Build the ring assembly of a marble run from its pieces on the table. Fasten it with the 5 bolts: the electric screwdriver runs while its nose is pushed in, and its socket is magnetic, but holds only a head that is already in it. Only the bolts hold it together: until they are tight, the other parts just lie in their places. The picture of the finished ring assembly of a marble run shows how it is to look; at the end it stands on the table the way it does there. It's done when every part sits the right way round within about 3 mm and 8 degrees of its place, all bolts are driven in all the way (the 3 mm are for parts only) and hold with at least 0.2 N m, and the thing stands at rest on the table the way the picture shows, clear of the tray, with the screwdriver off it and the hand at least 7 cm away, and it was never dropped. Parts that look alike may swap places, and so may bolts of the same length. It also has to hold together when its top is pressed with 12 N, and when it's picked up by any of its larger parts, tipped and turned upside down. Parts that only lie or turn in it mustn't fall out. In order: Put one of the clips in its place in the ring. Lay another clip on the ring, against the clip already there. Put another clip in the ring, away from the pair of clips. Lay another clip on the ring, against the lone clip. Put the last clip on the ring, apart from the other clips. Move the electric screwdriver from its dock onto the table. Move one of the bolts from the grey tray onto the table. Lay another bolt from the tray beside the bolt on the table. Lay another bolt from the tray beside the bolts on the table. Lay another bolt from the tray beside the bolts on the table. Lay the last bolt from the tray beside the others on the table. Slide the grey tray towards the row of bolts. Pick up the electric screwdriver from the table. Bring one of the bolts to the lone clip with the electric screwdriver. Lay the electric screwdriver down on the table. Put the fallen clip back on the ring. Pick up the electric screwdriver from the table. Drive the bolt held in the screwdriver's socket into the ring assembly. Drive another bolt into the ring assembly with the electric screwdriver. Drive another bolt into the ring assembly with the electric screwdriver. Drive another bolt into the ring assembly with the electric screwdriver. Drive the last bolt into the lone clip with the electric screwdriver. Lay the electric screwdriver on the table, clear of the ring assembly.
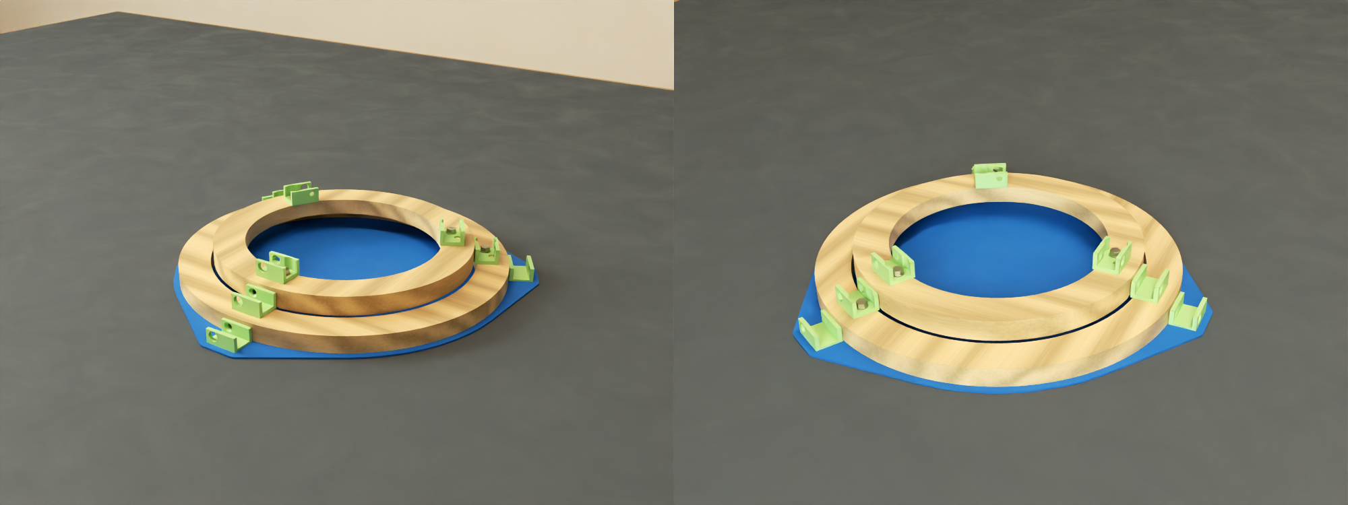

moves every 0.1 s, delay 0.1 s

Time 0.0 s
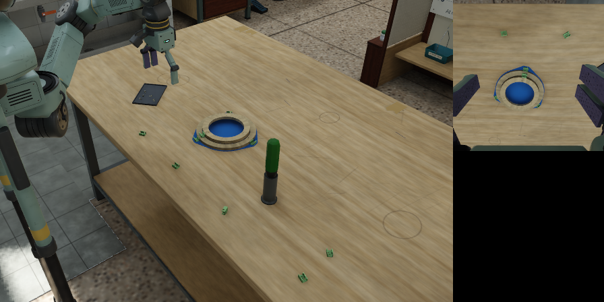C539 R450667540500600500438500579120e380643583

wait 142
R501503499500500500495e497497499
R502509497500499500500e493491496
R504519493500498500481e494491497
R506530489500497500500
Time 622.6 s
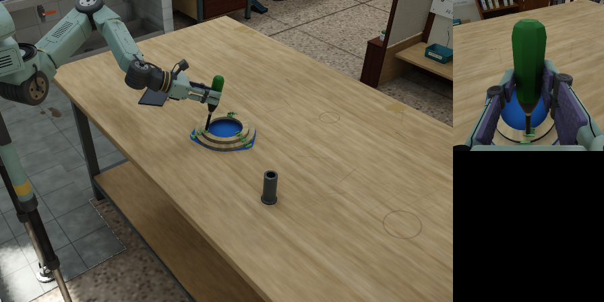C539 R486695559590539520520503402033e383651621

hold
hold
hold
hold
hold
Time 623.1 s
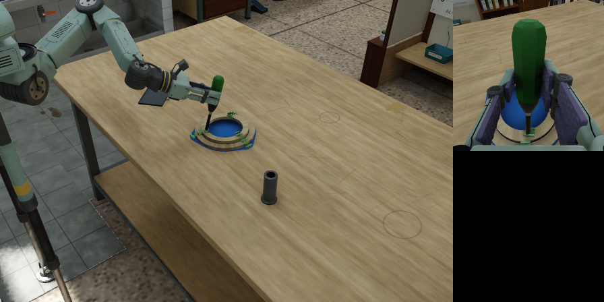C539 R486695559590539520520503402033e383651621

hold
hold
hold
hold
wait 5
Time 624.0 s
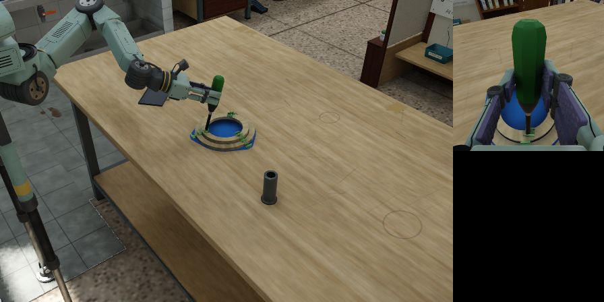C539 R486695559590539520520503402033e383651621

hold
hold
hold
hold
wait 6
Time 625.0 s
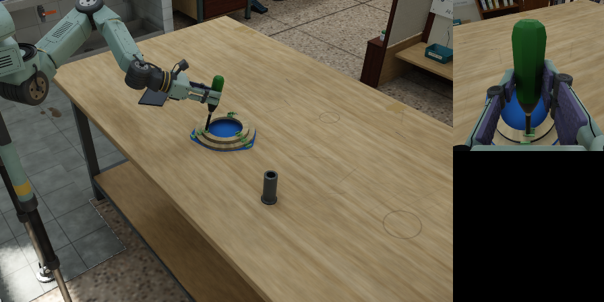C539 R486695559590539520520503402033e383651621

hold
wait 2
R500500500500500500515
hold
R500500500500500500506
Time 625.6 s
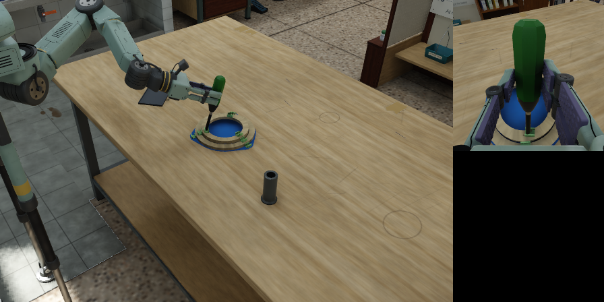C539 R486695559590539520520503402044e383651621

hold
hold
hold
hold
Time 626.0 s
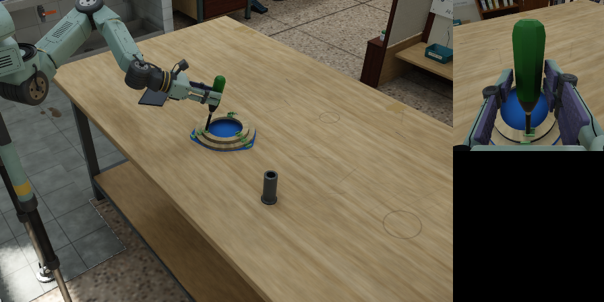C539 R486695559590539520520503402042e383651621

hold
hold
hold
hold
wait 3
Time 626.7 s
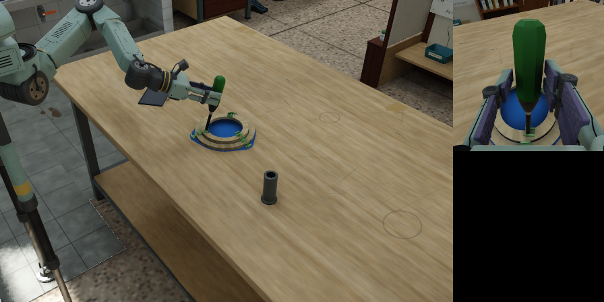C539 R486695559590539520520503402042e383651621

hold
hold
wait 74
R499500499501500501500
R499500499501500503500
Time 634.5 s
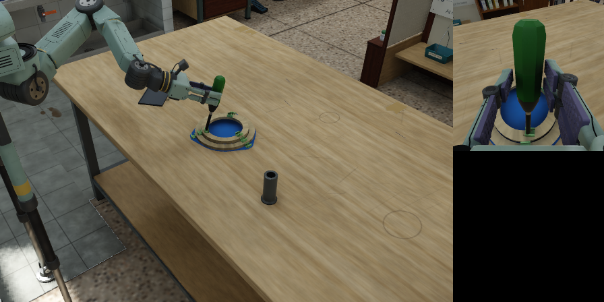C539 R486695559590539520520503402042e383651621

R500500500500500505500e500497499
R501499501498500507500e500504502
R502499501498500509500e501505502
R502500500498500510500
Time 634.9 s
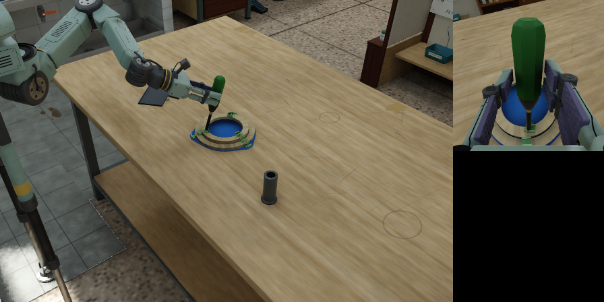C539 R486695559586546519520504402042e383652621

R502500500498500510500
R502500500498500509500
R502501501499499508500
R501501501499499507500
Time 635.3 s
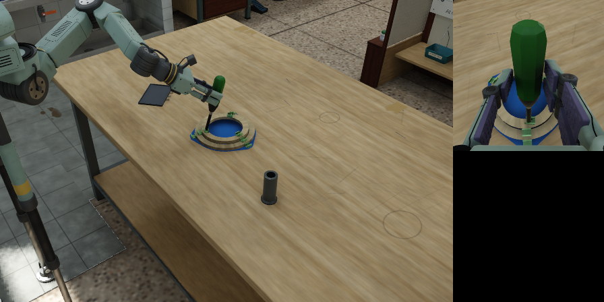C539 R487695559579558518519504402042e384649619

hold
R500499500499500502500
hold
hold
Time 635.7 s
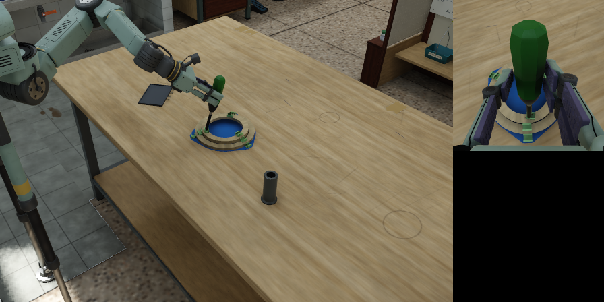C539 R487695559576563518520504402042e385648619

R500501500500500500495
hold
hold
hold
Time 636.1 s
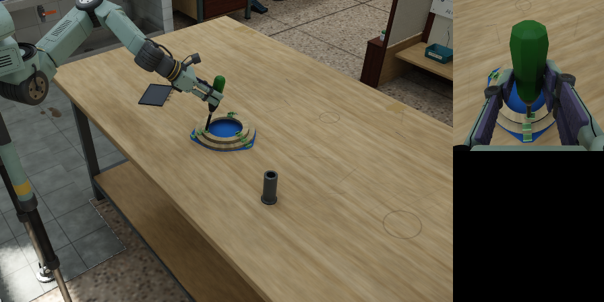C539 R487695559576563518520504402037e385648619

R500500500500500500497
hold
hold
hold
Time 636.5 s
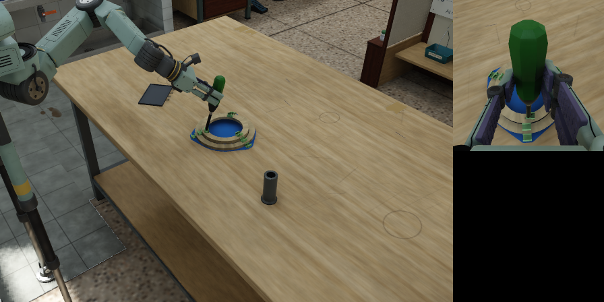C539 R487695559576563518520504402034e385649619

hold
hold
hold
hold
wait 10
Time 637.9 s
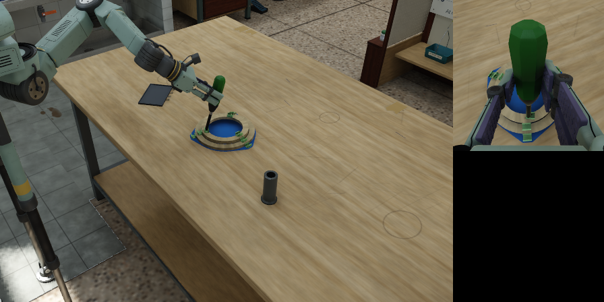C539 R487695559576563518520504402034e385649619

hold
hold
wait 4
R500499500501498500500
R500499500502495500500e509505496
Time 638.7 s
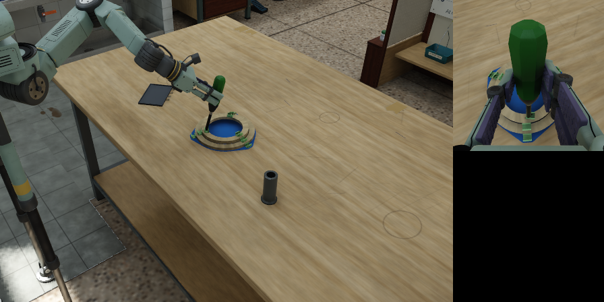C539 R487695559576563519520504402034e385648618

R500499499502492500500e517510494
R500500499502489500500
R500500499503487500500
R499500500504487500500
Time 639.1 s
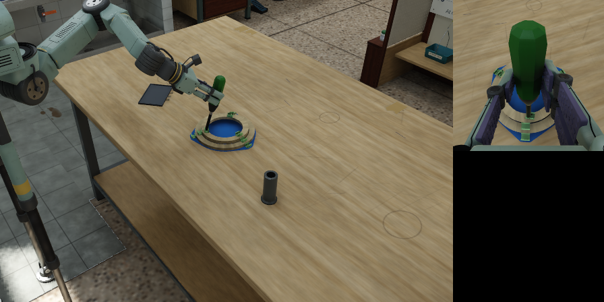C539 R487695559572562531534508406034e392650614

R500500500503490500500
R500501500502493500500
hold
hold
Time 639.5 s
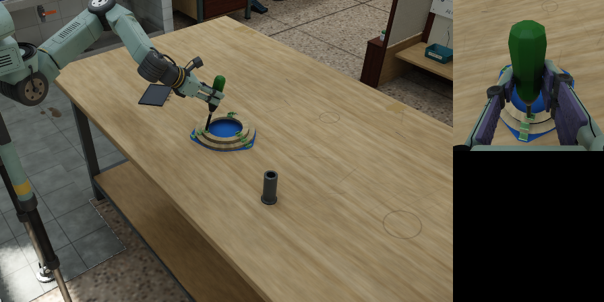C539 R487695559568561540544510411034e397648610

hold
hold
hold
R500500500
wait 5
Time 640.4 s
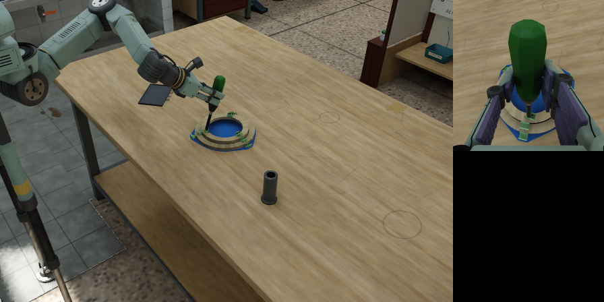C539 R487695559568561540544510411034e397648610

hold
hold
hold
hold
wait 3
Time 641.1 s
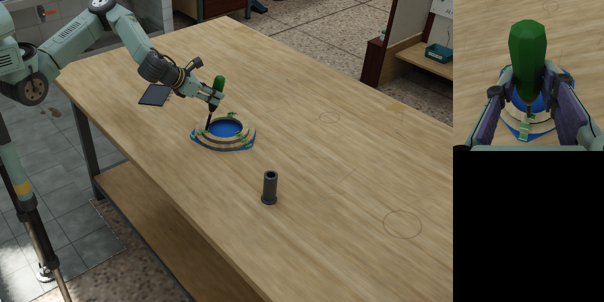C539 R487695559568561540544510411034e397648610

hold
R500500501499499500500
hold
R499500503498500500500
R499500505496500499500
R498500508494499499500
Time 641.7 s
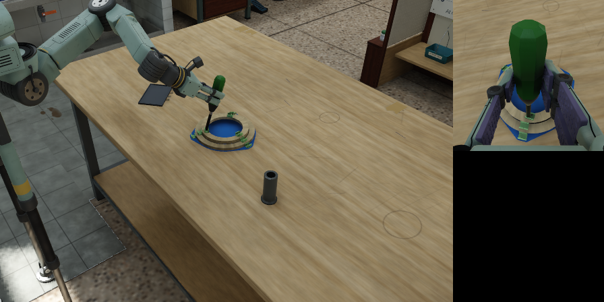C539 R487695559568562539544508410034e396649611

R497500510493499498500
R495500511493499497500
R494500512493498495500
R493500511493498494500
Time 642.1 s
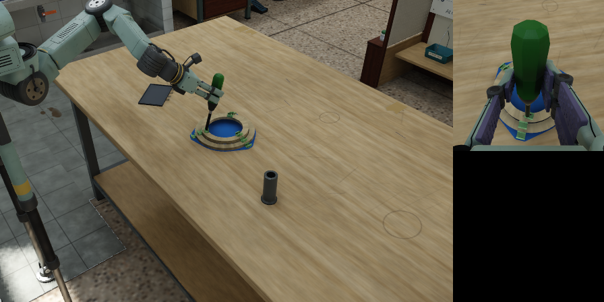C539 R486695562570563534545498411034e390652617

R491500509493499493500
R490500508495499493500
R490500507496498493500
R491499503497499493500
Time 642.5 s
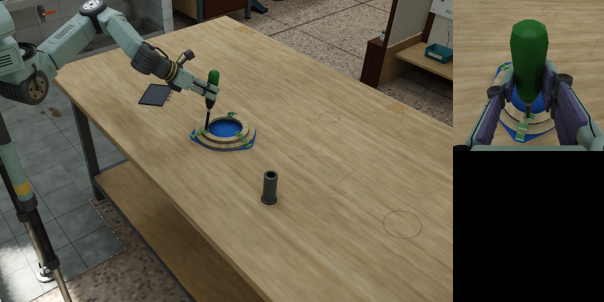C539 R482695566576558530546486412034e383657622

R492499501499500494500
R494500500500500495500
R496500500500499497500
R498501500
